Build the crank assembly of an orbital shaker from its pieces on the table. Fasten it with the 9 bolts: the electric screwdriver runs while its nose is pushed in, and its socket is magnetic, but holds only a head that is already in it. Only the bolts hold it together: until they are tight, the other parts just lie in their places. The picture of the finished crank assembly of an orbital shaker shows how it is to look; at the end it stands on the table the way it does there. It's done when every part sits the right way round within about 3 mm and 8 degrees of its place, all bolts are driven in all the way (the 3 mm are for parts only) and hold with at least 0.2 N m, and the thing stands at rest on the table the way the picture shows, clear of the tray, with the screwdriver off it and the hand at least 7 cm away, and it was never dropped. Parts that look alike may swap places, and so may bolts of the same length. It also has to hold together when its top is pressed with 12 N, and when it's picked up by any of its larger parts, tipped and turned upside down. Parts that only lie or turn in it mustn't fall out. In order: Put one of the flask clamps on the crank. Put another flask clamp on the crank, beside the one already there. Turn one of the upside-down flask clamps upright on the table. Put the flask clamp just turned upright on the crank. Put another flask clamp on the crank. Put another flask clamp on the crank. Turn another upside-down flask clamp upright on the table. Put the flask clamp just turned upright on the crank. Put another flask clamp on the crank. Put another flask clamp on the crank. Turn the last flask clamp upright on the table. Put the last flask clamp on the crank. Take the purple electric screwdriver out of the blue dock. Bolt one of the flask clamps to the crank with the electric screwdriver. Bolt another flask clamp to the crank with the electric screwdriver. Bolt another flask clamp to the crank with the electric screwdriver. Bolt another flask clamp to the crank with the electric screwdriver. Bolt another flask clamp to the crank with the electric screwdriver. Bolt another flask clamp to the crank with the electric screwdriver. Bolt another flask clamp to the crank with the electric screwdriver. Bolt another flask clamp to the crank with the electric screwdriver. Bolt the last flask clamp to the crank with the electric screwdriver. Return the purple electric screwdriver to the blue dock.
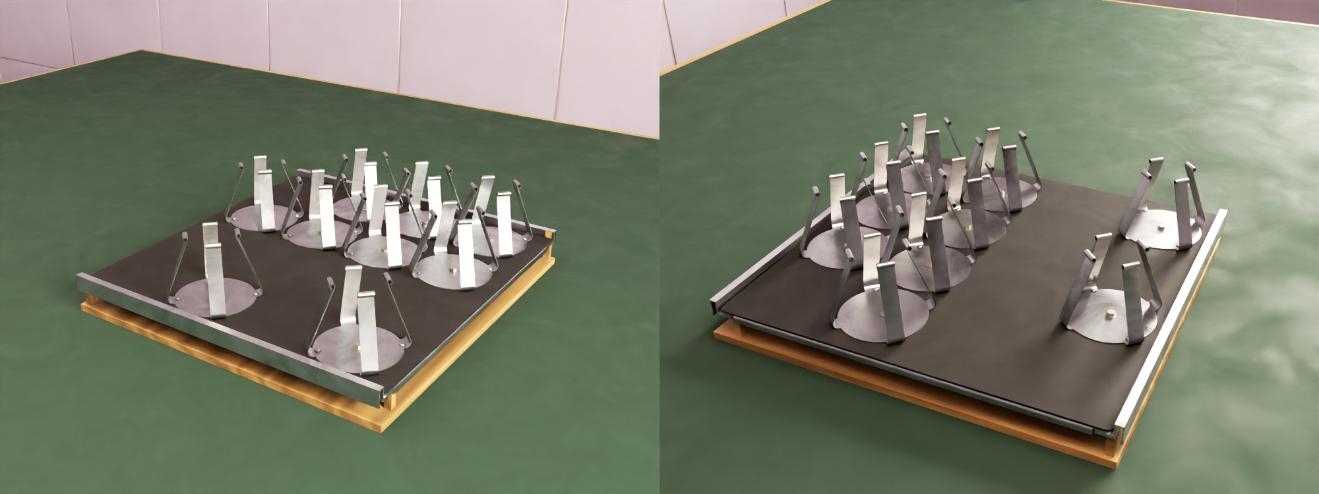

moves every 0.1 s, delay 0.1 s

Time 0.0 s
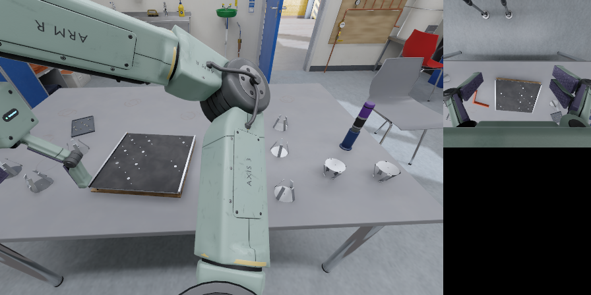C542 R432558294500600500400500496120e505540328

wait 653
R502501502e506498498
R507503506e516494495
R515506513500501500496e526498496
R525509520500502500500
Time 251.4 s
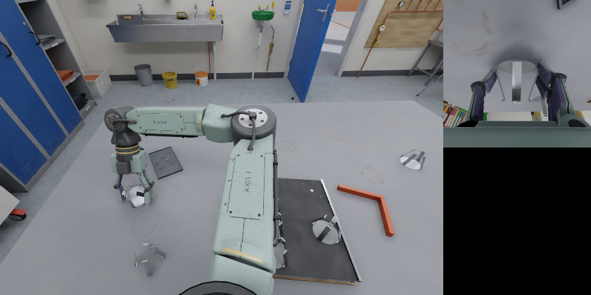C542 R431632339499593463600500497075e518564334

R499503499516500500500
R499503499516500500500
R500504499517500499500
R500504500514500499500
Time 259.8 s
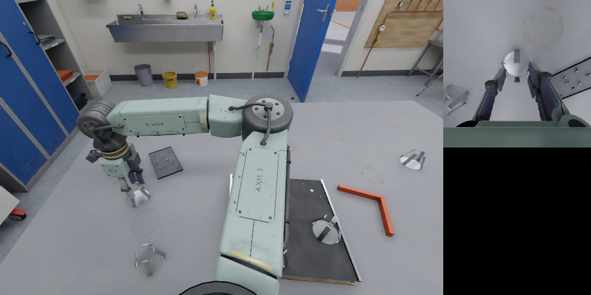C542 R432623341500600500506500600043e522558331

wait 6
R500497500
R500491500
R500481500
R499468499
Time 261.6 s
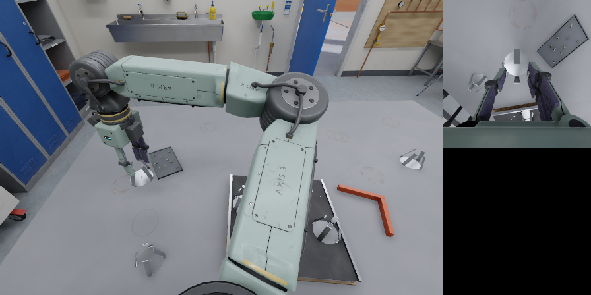C542 R442597342500600500535500594043e530544324

R524500501500519499500e520507494
R523500502500518500500e519511495
R523500503500518500500
R523500502499519500500
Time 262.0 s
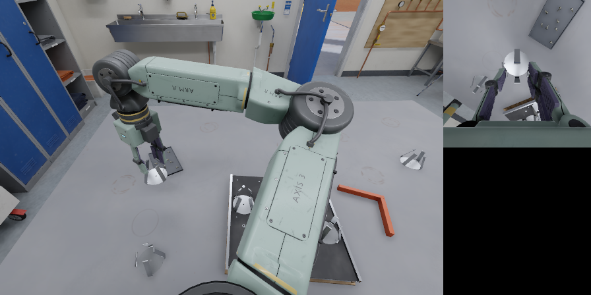C542 R453597343500600501559500581043e539547321

R523500502500519500500
R522500502500518499500
R523500502500518499500
R523500502500518500500
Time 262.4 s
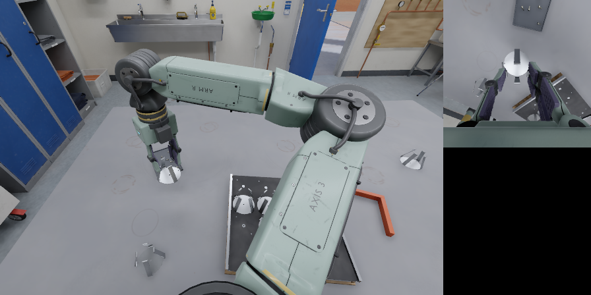C542 R462597344500600500579500562043e547545315

R523500502500519500500
R523499501500519500500
R523499501500518500500e516502487
R524500502500518500500e517511491
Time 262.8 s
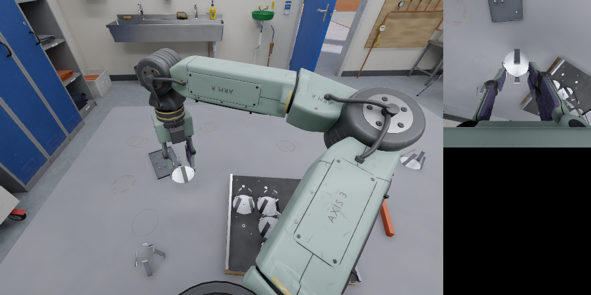C542 R472597344500600501593500537043e554543308

R523501502499518499500e515513492
R523500502499519499500
R522499502500518500500
R523500502500518500500
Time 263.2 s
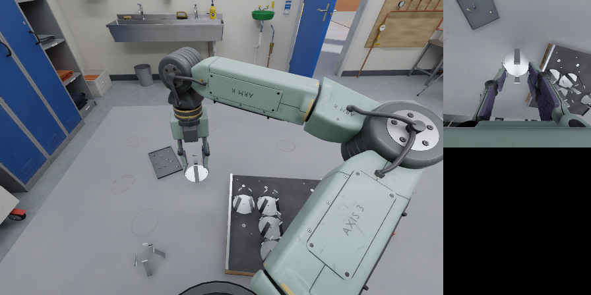C542 R482596345500600500599500510043e560547304

R523501501500518500500
R524500501500519499500
R523500502500518499500
R523500502500518500500
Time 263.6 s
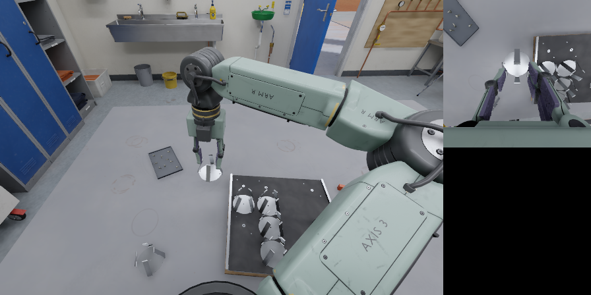C542 R492596346501600500599499483043e566545296

R523500501500518500500
R523499501500518500500
R524499501500519500500
R523500502500518500500
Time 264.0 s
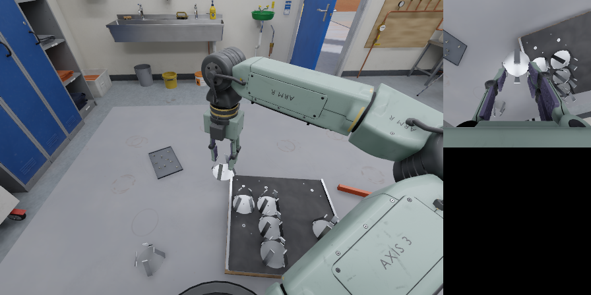C542 R502596346500600500590500457043e570544288

R523500502500518499500e509503488
R522500501500518499500e510511492
R521505502500518500500e511514492
R520514503500516500500
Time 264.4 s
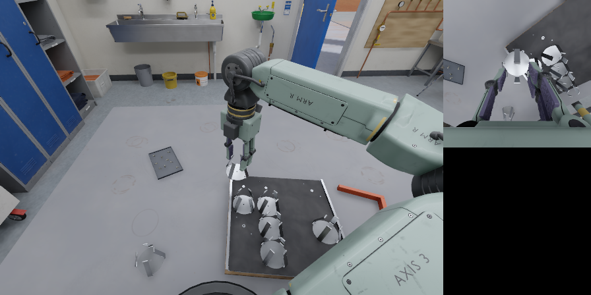C542 R512597347500600500575500434043e574546283

R516523502500512500500
R508529500500506500500
R502528499
R500522499
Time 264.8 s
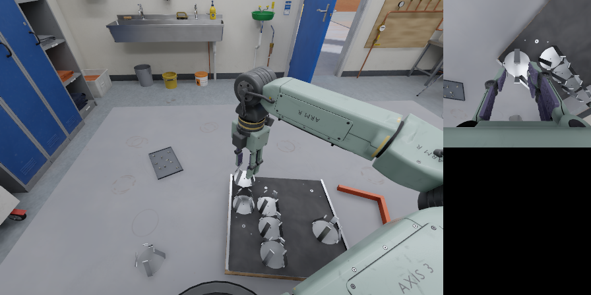C542 R518608347500600499565500424042e577551280

R500513499
R500507499
R500504499
hold
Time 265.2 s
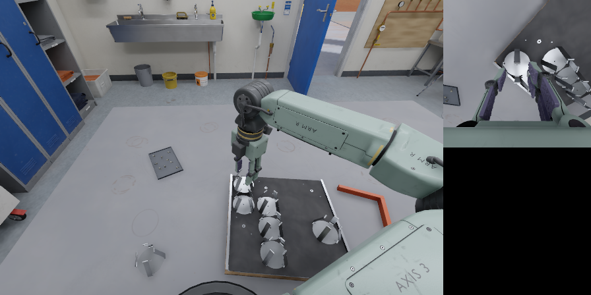C542 R518613347500600500565500424042e578553280

hold
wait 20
R500502501500501500500
R500505502499501500500
R500506501
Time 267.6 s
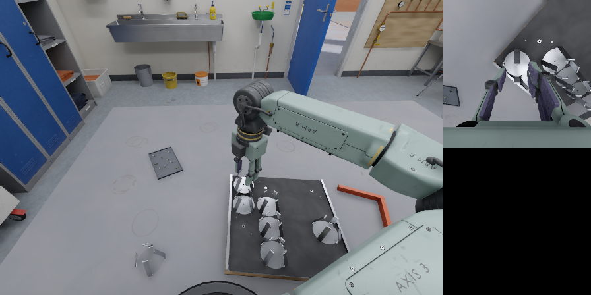C542 R518613347500600500565500424043e578554280

R500504500
R499502500
R499502501
R500503501
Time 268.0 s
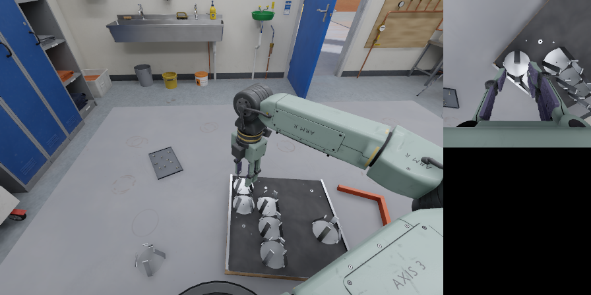C542 R518615347500600499564499423043e578554281

R500503500
hold
hold
hold
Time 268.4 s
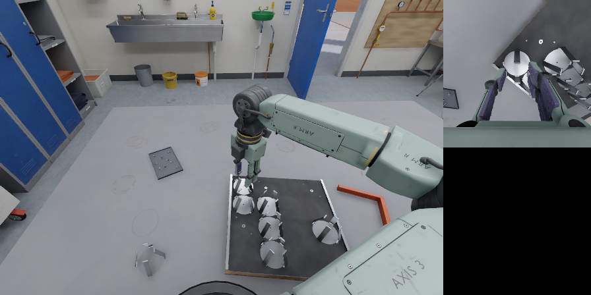C542 R517616347500600499564499423043e578555281

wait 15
R500502500500500500515
R500502500500500500513
hold
hold
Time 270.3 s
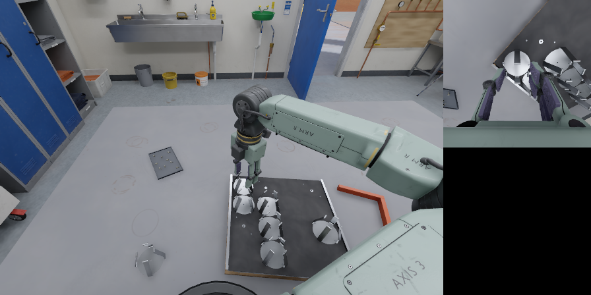C542 R517616347500600499564499423052e578555281

hold
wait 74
R500496501
R500489501
R500479500e498494499
